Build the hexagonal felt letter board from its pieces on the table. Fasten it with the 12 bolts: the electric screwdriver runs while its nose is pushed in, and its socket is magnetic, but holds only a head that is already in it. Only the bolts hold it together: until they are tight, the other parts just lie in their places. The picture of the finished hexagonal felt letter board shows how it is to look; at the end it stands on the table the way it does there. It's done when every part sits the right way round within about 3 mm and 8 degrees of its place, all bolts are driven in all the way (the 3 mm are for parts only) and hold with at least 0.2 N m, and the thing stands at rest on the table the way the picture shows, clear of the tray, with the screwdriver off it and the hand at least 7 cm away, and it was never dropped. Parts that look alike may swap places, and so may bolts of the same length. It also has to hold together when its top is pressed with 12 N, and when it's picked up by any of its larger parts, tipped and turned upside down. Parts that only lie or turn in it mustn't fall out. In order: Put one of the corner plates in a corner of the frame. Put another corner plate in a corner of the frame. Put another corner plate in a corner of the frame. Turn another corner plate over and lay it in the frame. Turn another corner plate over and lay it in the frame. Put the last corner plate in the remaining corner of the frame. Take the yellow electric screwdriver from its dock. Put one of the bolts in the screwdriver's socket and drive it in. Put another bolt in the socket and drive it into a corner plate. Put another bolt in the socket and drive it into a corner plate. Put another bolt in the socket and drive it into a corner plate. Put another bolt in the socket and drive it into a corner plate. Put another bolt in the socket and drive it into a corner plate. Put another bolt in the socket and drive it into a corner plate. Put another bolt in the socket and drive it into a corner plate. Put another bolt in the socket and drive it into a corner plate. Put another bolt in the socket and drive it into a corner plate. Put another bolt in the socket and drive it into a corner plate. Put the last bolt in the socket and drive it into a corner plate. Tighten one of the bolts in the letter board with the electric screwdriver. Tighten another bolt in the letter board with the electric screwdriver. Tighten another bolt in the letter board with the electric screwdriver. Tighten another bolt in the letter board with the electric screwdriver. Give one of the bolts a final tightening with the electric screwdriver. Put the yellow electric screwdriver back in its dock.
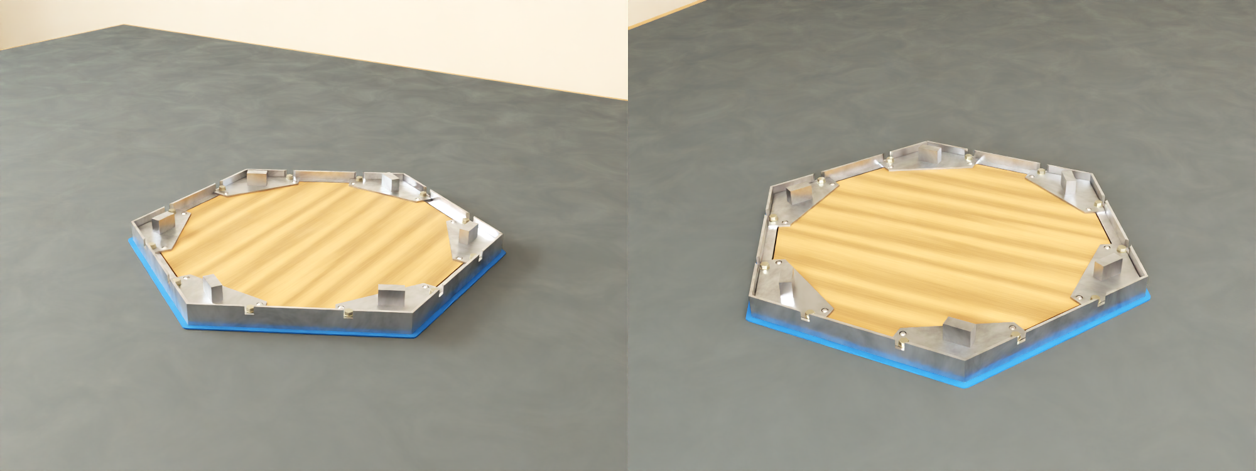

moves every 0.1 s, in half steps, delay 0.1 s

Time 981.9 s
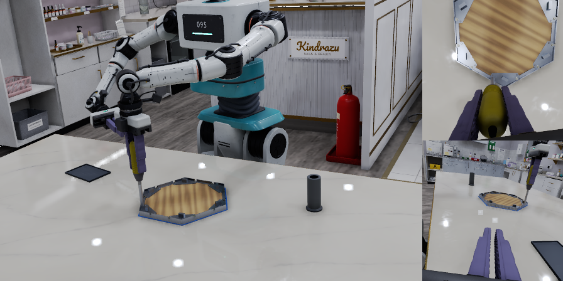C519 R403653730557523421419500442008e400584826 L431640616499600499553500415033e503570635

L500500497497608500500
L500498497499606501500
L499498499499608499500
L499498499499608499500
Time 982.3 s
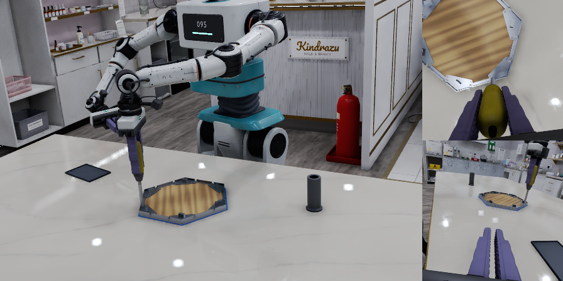C519 R403653730557523421419500442008e400584826 L434640614498600501474500403033e503569635

L499498499497608500500e500492500
L499498499499608501500
L499498499500608500500
L499498499500606500500
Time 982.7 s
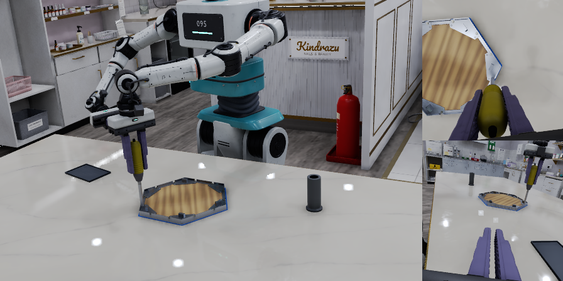C519 R403653730557523421419500442008e400584826 L435640611499600501412500453033e502568636

L497498500497606500500e499494499
L500498500499608501500
L500498500500608500500
L499498499500608500500
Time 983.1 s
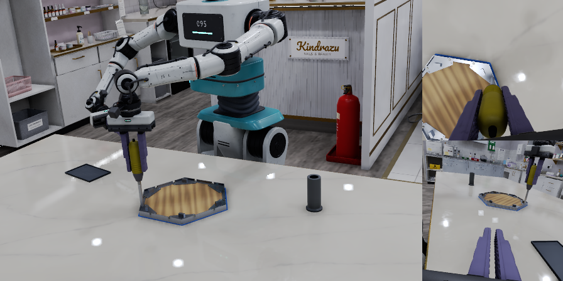C519 R403653730557523421419500442008e400584826 L433640608500600502405500532033e502568636

L499498501499598499500
L500498500497576500500e500492500
L500498500500550500500
L501498499500522500500
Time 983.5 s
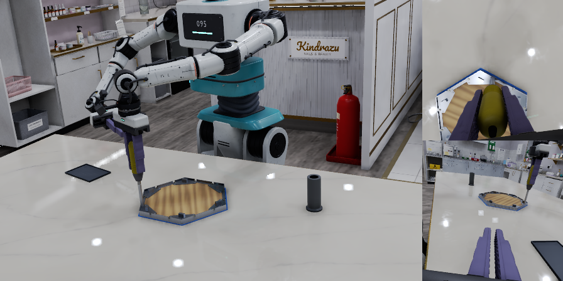C519 R403653730557523421419500442008e400584826 L431640607501600501444500583033e501567636

hold
hold
hold
hold
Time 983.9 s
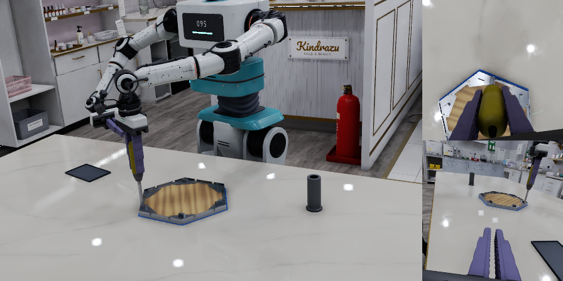C519 R403653730557523421419500442008e400584826 L430640607501600501449500586033e502567636

L500506500
L501516499
L501514499
L501500499
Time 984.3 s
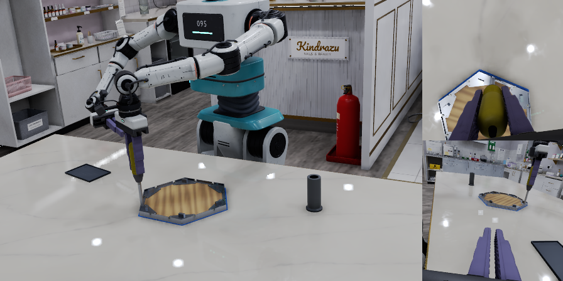C519 R403653731557523421419500442008e400584826 L430641607501600501449500586033e501568636

L501496499
L501500499
L501500499
hold
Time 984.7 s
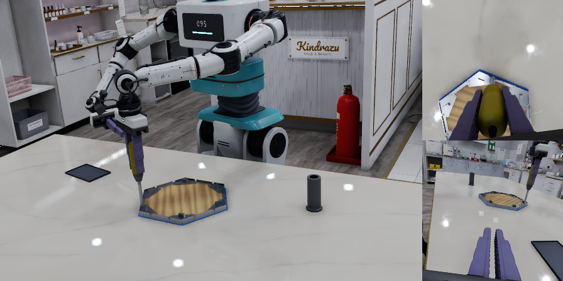C519 R403653730557523421419500442008e400584826 L430640607501600501449500586033e502567636

hold
hold
L500502497499488499500
L500502497499466499500
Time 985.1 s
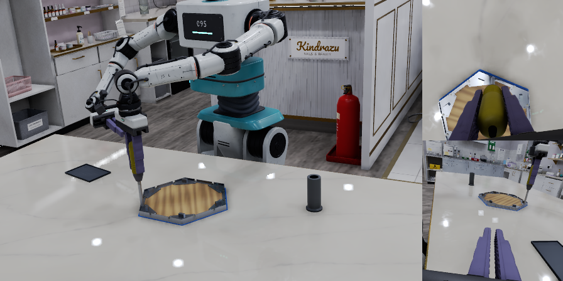C519 R403653730557523421419500442008e400584826 L431640607501600501448500585033e502567636

L500502497499440499500
L501502499497414500500
L501502499497398500500e503500497
L501502499500392500500
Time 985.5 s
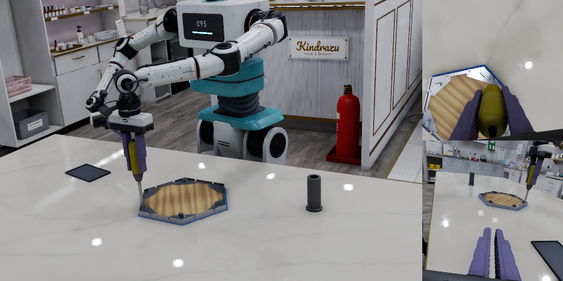C519 R403653731557523421419500442008e400584826 L433640608500600501412500548033e501568636

L501502499500392500500
L500502500499392499500
L500502500499392499500e500498500
L500500500500392500500
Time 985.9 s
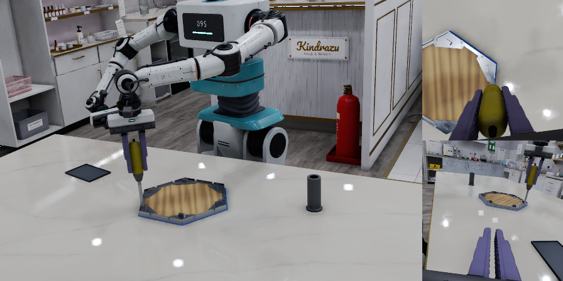C519 R403653731557523421419500442008e400584826 L435640610499600501405500468033e502569636

L501500499499392501500
L500500500499392501500
L500500500500392500500
L499500499500392500500e497500503
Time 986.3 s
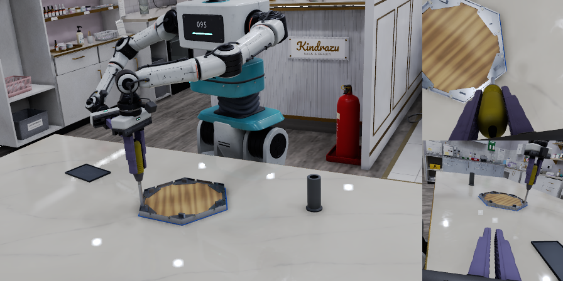C519 R403653730557523421419500442008e400584826 L435640614498600500459499409033e502569635

L500500500499392499500
L500500500497392500500
L500500500499394501500
L501500499499394501500e501500499
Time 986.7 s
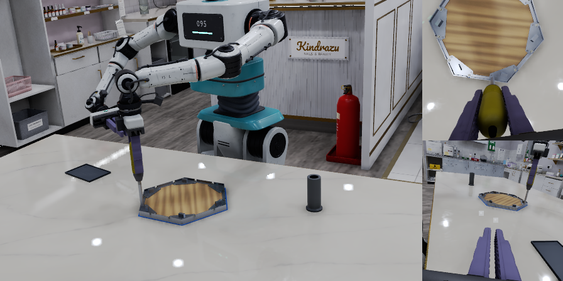C519 R403653730557523421419500442008e400584826 L432640616499600499538499408033e502570636

L499500499500392500500
L499500499499392499500
L499500499497392500500
L501500499497392500500e504502498
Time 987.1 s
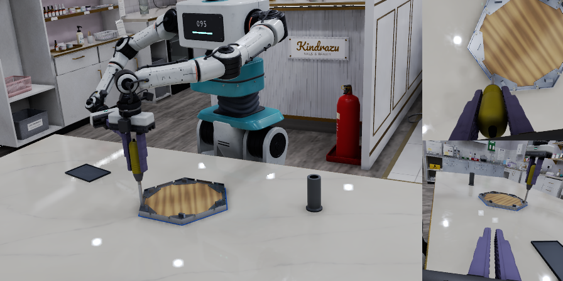C519 R403653730557523421419500442008e400584826 L429640615500600498593499464033e502570636

L501500499499392501500
L500500497500392500500
L500500497499392499500
L500500497499392499500e497500503
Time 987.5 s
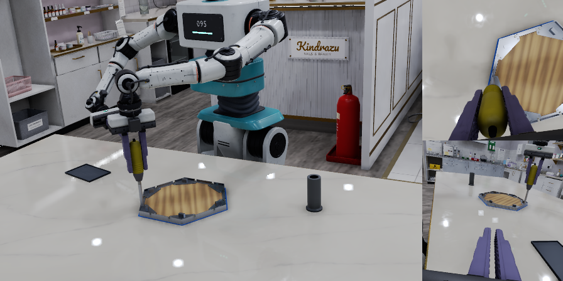C519 R403653730557523421419500442008e400584826 L427640612501600499590500544033e502571636

L500500497499392499500
L500500497499392499500
L500500500497404500500
L501500499497426500500
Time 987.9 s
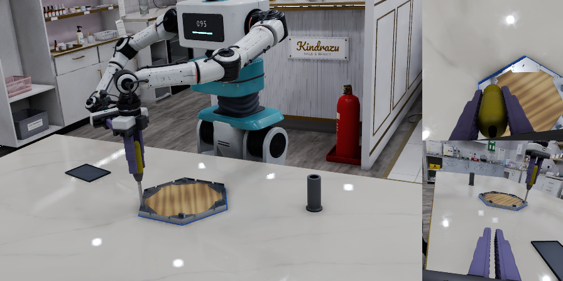C519 R403653730557523421419500442008e400584826 L427640609502600500530499595033e501572637

L501500499499454499500e497496500
L500500497499480499500
hold
hold
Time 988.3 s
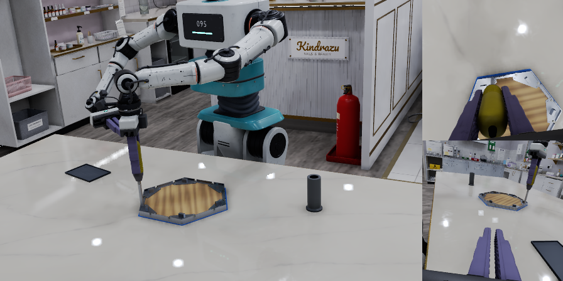C519 R403653730557523421419500442008e400584826 L428640608501600500502500600033e502572637

L500500500
hold
hold
L501498499
L501494499
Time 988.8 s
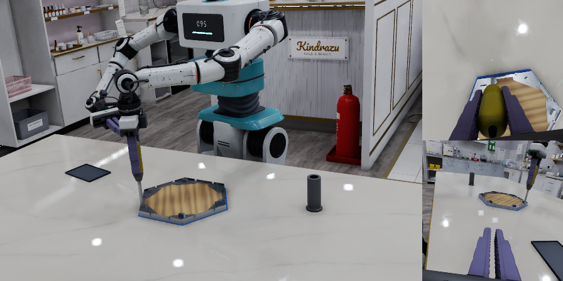C519 R403653730557523421419500442008e400584826 L428640608501600500502500600033e502572637

L501492499
L501490499
L501488499
L500488500
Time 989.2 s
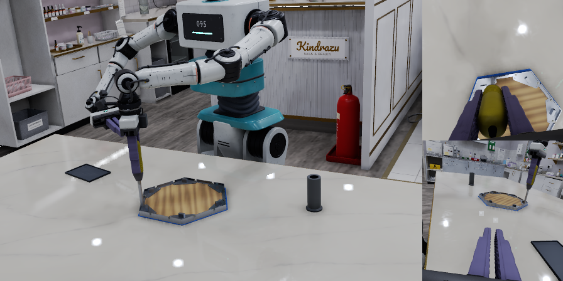C519 R403653730557523421419500442008e400584826 L428640608501600500502500600033e502572636

L500490503
L499492501
L500492500
hold
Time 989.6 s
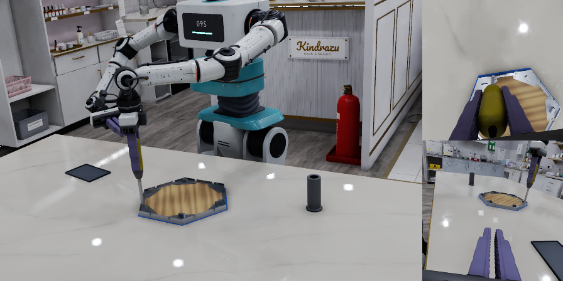C519 R403653730557523421419500442008e400584826 L429638608502600499502501600033e502572636

hold
hold
hold
hold
hold
hold
hold
hold
hold
hold
hold
hold
hold
hold
hold
hold
hold
hold
hold
L500498500
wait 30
L500490500
L500480500
L504468493501502501500
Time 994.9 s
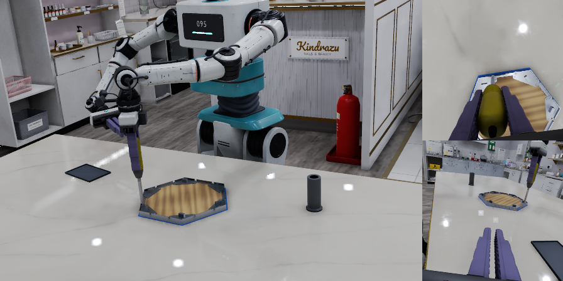C519 R403653730557523421419500442008e400584826 L429637608502600500502500600033e502571636

L511462483
L525476464501502499500
L536498446500504500500
L537516445500504500500
